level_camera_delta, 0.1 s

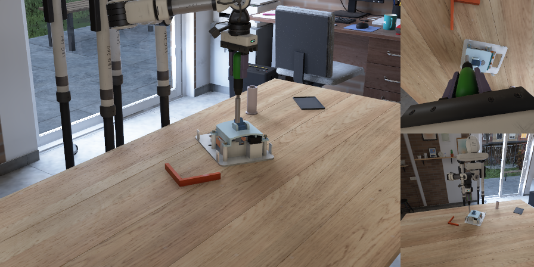R 115 485 1694, 1 100 0, -67 0 74, 34. Base. Camera 779, 0 37 93, 100 0 0

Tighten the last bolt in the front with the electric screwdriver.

R543499513500500500490 B500500500
